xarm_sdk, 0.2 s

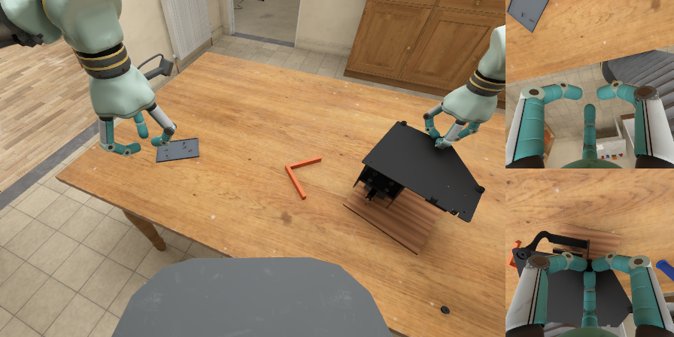R 536 -482 198, 0 0 -100, -89 -45 1, 9, tips 0 -13 131, 10 6 130, -11 6 130. L 429 197 303, 0 0 -100, -13 -99 0, 24, tips 0 20 132, 17 -10 133, -18 -10 132. Base. Camera 103 -2 623, 63 -1 -77, -1 -100 0
right.set_servo_cartesian([536.4, -481.9, 197.7, 179.7, -0.1, -63.1])
right.set_gripper_position(54)
right.move_thumb(0.0, -13.3, 130.7)
right.move_index(10.4, 6.1, 130.4)
right.move_middle(-10.7, 6.0, 130.4)
left.set_servo_cartesian([428.8, 196.9, 302.8, 179.8, 0.3, -7.4])
left.set_gripper_position(146)
left.move_thumb(0.0, 20.0, 132.4)
left.move_index(17.3, -10.5, 132.6)
left.move_middle(-17.7, -10.1, 132.3)
base.move(0.0, 0.0, 0.0)

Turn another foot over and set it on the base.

right.set_servo_cartesian([536.7, -481.8, 194.9, 179.6, -0.1, -63.2])
right.set_gripper_position(0)
right.move_thumb(0.0, -10.6, 129.1)
right.move_index(6.6, 3.2, 127.3)
right.move_middle(-6.6, 4.4, 128.0)
left.set_servo_cartesian([428.9, 196.8, 302.8, 179.8, 0.3, -7.4])
left.set_gripper_position(144)
left.move_index(17.1, -10.4, 132.4)
left.move_middle(-17.7, -10.0, 132.4)
